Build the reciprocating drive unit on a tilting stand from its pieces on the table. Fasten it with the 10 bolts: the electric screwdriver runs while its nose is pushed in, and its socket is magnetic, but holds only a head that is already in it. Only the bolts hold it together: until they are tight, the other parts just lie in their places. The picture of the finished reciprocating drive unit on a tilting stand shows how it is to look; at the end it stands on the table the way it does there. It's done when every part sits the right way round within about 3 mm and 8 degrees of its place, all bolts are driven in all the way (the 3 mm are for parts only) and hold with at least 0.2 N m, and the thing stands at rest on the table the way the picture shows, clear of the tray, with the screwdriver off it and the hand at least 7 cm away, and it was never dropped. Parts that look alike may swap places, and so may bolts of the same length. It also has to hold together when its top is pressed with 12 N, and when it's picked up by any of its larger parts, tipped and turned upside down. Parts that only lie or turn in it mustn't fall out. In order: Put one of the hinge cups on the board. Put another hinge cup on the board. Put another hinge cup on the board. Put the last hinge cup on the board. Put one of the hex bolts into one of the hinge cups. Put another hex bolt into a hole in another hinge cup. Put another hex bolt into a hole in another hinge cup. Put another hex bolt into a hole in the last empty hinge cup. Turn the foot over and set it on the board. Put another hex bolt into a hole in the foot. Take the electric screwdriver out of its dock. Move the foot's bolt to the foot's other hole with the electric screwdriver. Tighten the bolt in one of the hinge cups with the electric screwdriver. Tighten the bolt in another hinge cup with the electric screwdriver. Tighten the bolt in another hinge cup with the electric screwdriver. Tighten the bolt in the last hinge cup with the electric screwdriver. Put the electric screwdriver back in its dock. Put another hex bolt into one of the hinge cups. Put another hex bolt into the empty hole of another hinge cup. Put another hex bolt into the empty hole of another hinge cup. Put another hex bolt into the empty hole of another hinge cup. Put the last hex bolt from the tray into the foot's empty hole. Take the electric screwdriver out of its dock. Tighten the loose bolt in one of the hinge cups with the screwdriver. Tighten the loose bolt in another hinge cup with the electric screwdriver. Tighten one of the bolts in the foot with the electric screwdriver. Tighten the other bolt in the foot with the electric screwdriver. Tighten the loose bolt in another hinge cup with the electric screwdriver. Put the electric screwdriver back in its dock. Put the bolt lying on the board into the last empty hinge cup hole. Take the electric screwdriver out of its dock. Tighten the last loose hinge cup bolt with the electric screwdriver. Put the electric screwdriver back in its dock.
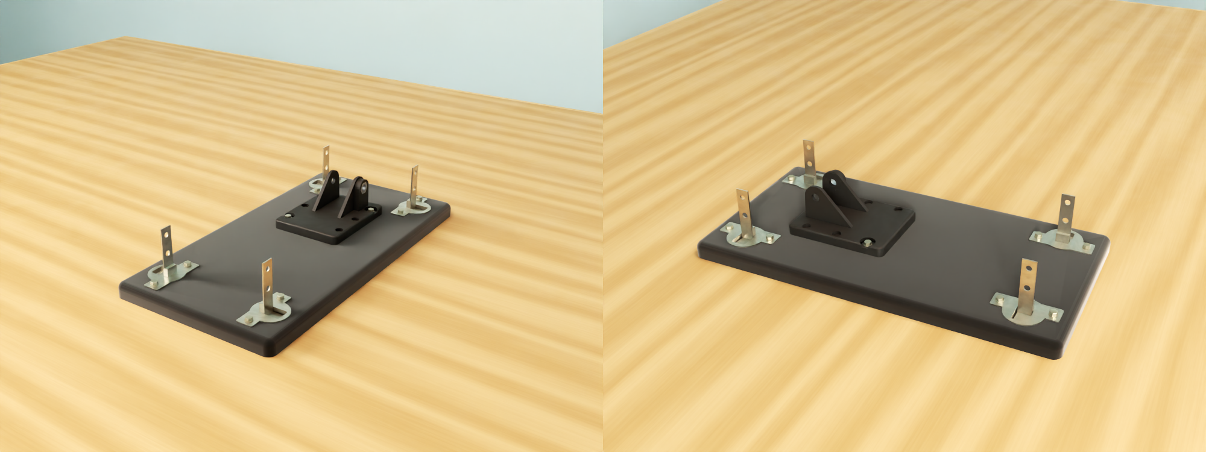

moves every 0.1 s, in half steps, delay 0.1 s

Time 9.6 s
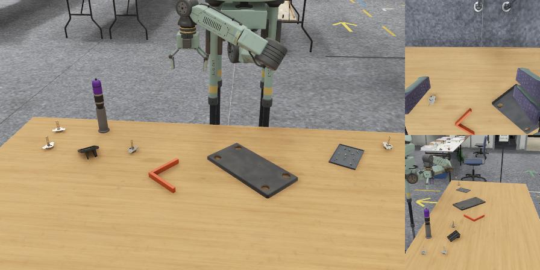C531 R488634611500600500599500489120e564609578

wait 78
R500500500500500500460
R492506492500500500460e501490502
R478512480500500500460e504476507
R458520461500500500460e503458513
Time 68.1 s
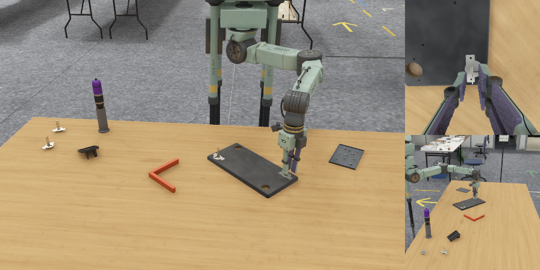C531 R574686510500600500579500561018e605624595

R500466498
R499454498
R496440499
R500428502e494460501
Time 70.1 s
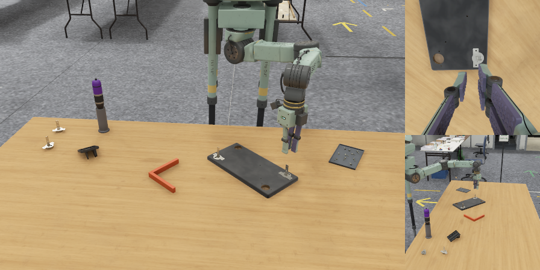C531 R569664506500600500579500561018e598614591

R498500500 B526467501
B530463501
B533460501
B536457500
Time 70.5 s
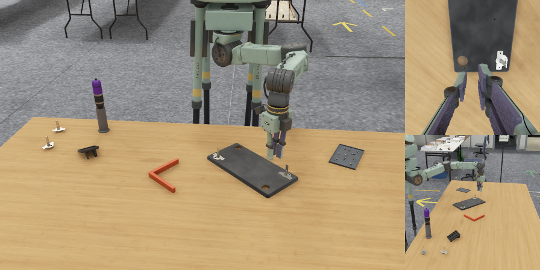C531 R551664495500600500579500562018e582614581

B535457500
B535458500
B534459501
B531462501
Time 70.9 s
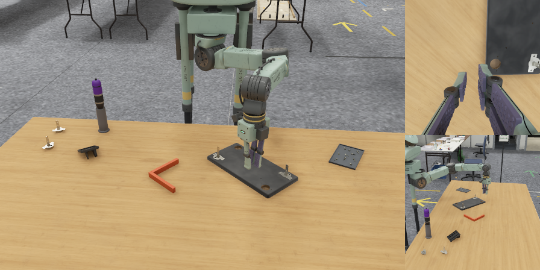C531 R534664484500600500579500562018e563614569

B528466501
B524471500
B519476500
B514483500
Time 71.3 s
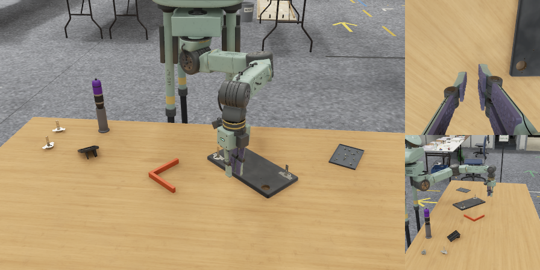C531 R521665475500600501579499562018e549614560

B508490500
hold
hold
hold
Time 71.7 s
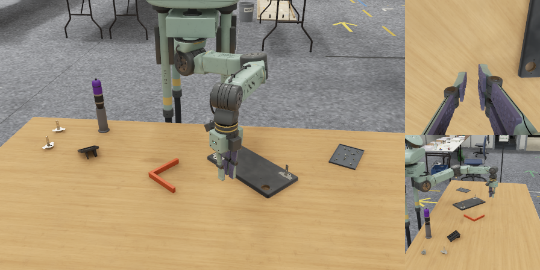C531 R518664473500600500579500562018e547614558

hold
hold
hold
hold
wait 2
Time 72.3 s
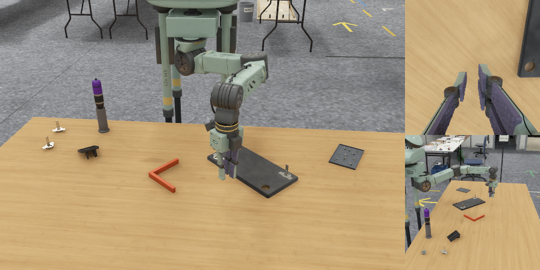C531 R518664473500600500579500562018e547614558

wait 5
R500500500500500500540
R487500509500500500540
R470502520500500500540
R448500537500500500533
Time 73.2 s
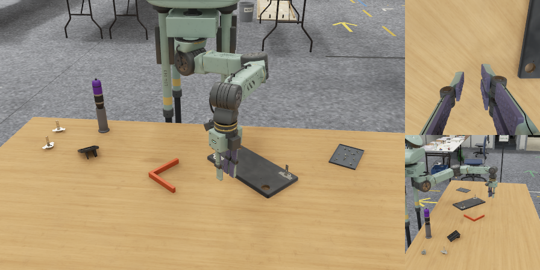C531 R516665475500600500579500562036e548614559

R430498549
R415498559e511490513
R410500564
R411502567
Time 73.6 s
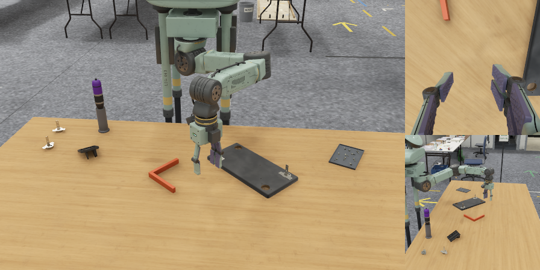C531 R500664486501600500579500562059e550612561

R411504571e500492502
R413502567
R414498565
R408498566e481490487
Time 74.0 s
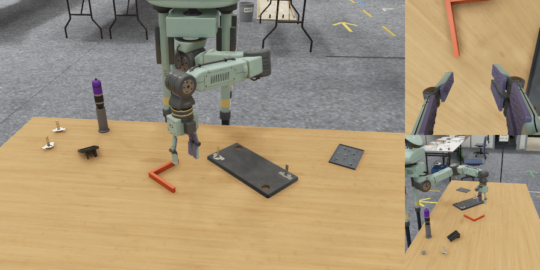C531 R482665501501600500579500562059e549611561

R406502565
R405504567
R411504569e469490476
R413504569
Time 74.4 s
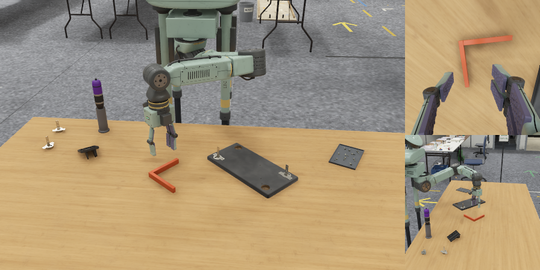C531 R461665516501600500579500562059e543609557

R413504569
R411504567e451488472
R415500561
R412500563
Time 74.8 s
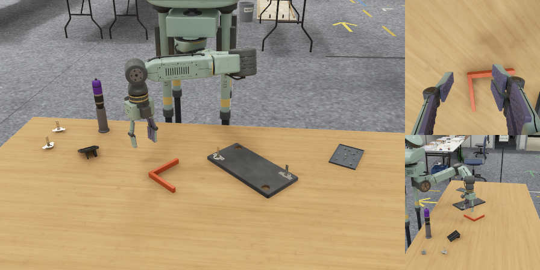C531 R444666530501600500579499562059e533606551

R408502566
R410500566500498502500e427484472
R412496565
R414496563
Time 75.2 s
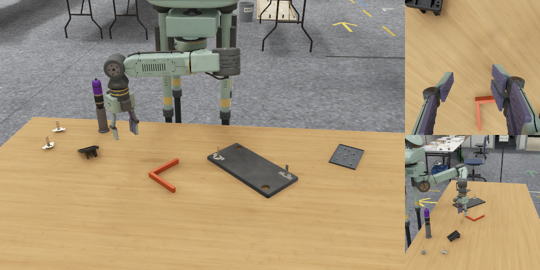C531 R425665544500600500578500563059e518603545

R412500563
R410500564e407488485
R406500572
R409498570
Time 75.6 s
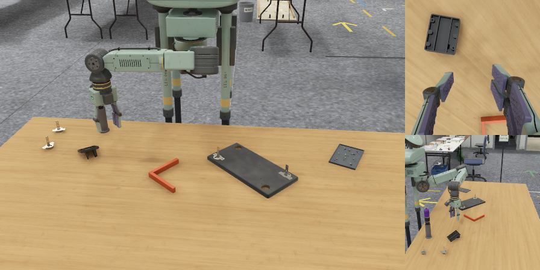C531 R407666558500600500578500563059e498601542

R409500570e395492501
R407502568
R407504570
R410504566e397500516
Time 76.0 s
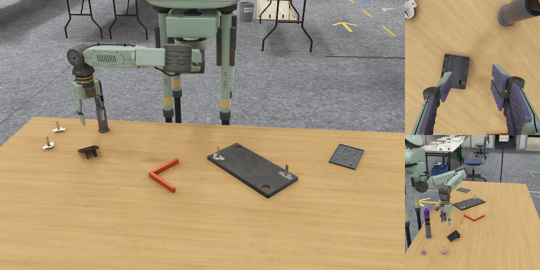C531 R388666572500600500578500562059e476600543

R412504563
R413502561
R412502563e405506534
R411502559
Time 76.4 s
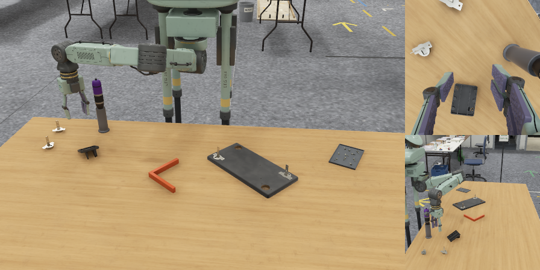C531 R370667585501600500578500563059e455601549

R409504560
R409504560e409510552
R413502561
R429500553
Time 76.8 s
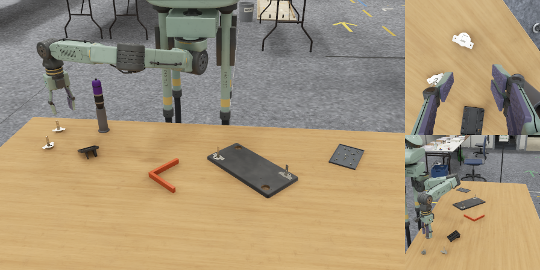C531 R354667597501600500578499562059e436603560

R452502538
R473500518
R490500506
hold
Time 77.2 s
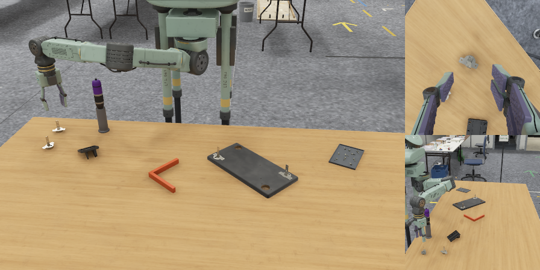C531 R347667602500600500578500563059e430605565

hold
hold
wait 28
R500500500500504500460
R500502498500516500460
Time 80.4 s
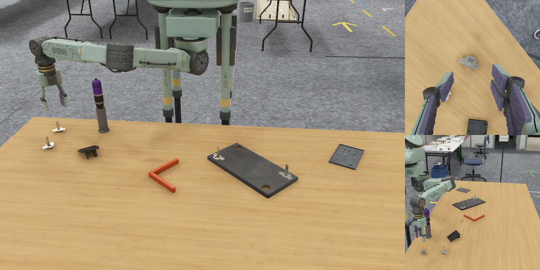C531 R348667602500600500578500562059e430605565

R499506498500532500460e500504500
R497510497500550500464
R497512497500560500500
R499512498500566500500e497516497
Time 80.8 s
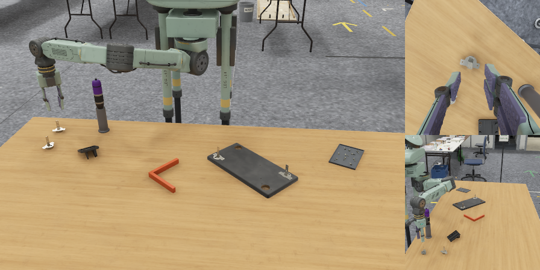C531 R347669602500600500592500540028e429607564

R499512496500566500500
R497512497500566500500
R497512497500568500500e496514499
R497512497500568500500
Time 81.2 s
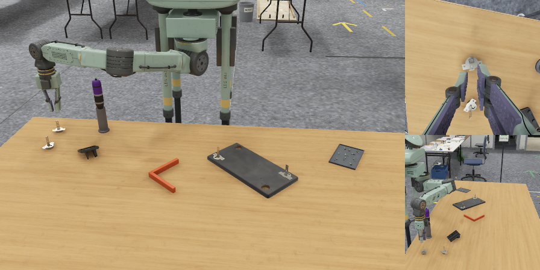C531 R347671601500600500600500494015e429611564

R497512497498568500500
R497512495500566500500e496512499
R497514497500568500500
R499514498500568500500
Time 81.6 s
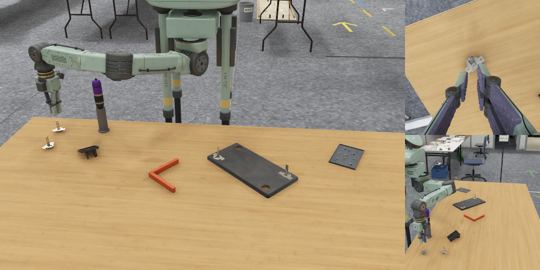C531 R346674600500600500586500448015e429613563

R498514500500568500500e496512499
R499512498498566500500
R497510497498562500500
R499510498500558500500
